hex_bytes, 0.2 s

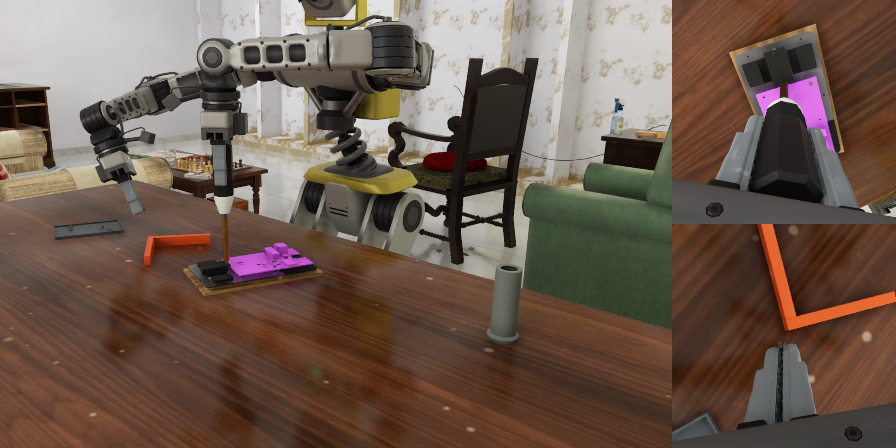R -427 356 1324, 38 91 -18, 17 -26 -95, 2. L -200 238 1118, 0 100 0, 4 0 100, 34. Base. Camera 1194, 0 28 96, 100 -2 0

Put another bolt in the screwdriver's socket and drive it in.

9809788FA73693397DFFF8017F580B800800800FD7800800800
